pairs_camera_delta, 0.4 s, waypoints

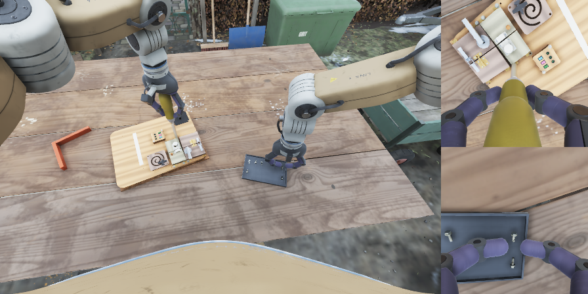R 214 67 636, 12 56 82, 97 11 -22, 12, tips 0 -15 130, 0 14 131. L -162 -106 586, -3 56 83, -98 -17 8, 22, tips 0 19 145, 0 -20 146. Base. Head 0 57. Camera 589, 0 -54 -84

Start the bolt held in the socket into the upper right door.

R: position x=+0 y=+0 z=+0 grip=+1 thumb thumb_x=+0 thumb_y=+0 thumb_z=+0 index index_x=+0 index_y=+1 index_z=+0 | L: position x=-1 y=+1 z=-1 rotation rx=+0.0 ry=-0.1 rz=+0.0 grip=-14 thumb thumb_x=+0 thumb_y=-29 thumb_z=-15 index index_x=+0 index_y=+43 index_z=-24 | base forward=+0 left=+0 turn_left=+0.0
